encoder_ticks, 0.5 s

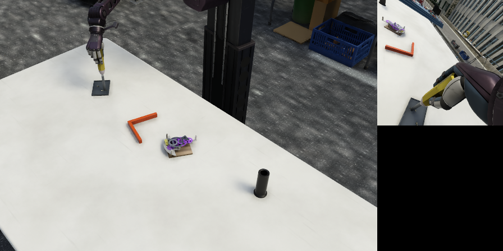R joints 41 48 -56 96 71 -46 -12, 509 -135 171, 3 12 -99, 68 73 11, 21, tips 12 12 104, 19 45 105, 5 47 105, -8 36 47, -18 35 42. Torso joints 769. Base. Camera 1091 1340 1164, -44 -61 -66, -81 58 1
2514,2597,1415,3142,2853,1525,1912,21,12,12,104,19,45,105,5,47,105,-8,36,47,-18,35,42,769,0,0,2048

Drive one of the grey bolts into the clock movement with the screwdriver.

2492,2649,1429,3158,2902,1539,1867,6,13,24,102,19,40,104,5,39,101,-8,36,47,-18,34,43,770,0,0,2048
